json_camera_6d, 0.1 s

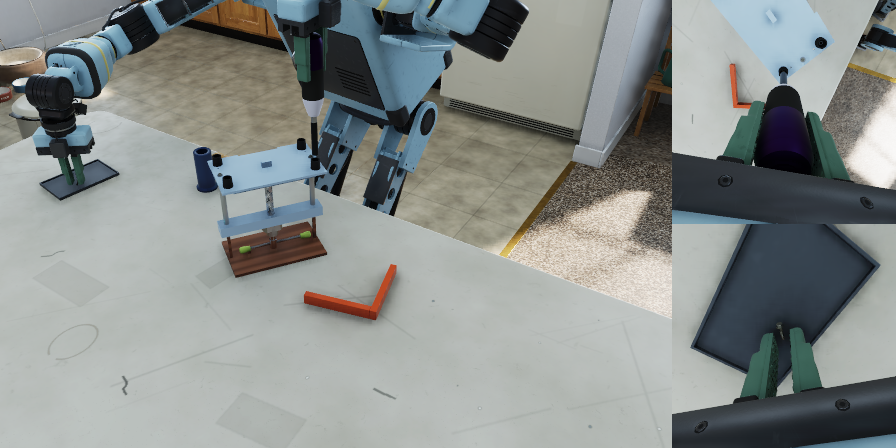R -587 -103 1425, 1 81 58, 100 -4 4, 13. L -39 -250 1015, 0 81 59, 50 -51 70, 37. Base. Camera 762, -1 -81 -58
{"right": {"position": [-0.587, -0.103, 1.425], "rotation": [-0.053, -0.581, 0.812, 0.999, -0.041, 0.036], "gripper": 0.013}, "left": {"position": [-0.039, -0.250, 1.015], "rotation": [-0.866, -0.298, 0.401, 0.499, -0.513, 0.698], "gripper": 0.037}, "base": [0.000, 0.000, 0.000]}

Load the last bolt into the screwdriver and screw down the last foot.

{"right": {"position": [-0.587, -0.098, 1.428], "rotation": [-0.053, -0.581, 0.812, 0.999, -0.040, 0.037], "gripper": 0.013}, "left": {"position": [-0.039, -0.251, 1.014], "rotation": [-0.867, -0.297, 0.400, 0.499, -0.513, 0.699], "gripper": 0.001}, "base": [0.000, 0.000, 0.000]}
